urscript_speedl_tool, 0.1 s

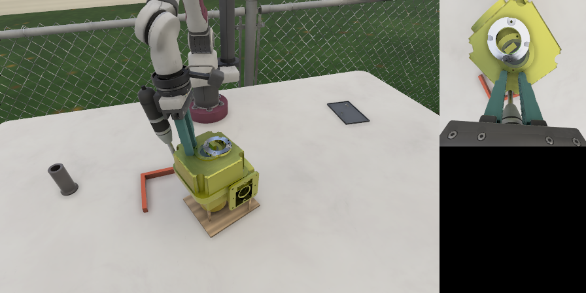R -78 353 414, 10 99 -2, -15 0 -99, 19. Camera 561, -2 65 76, 100 4 0

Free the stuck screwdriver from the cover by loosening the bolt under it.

speedl(in_tool([0.000, 0.000, 0.000, 0.00, 0.00, 0.00]), a=5)
rq_move(198)
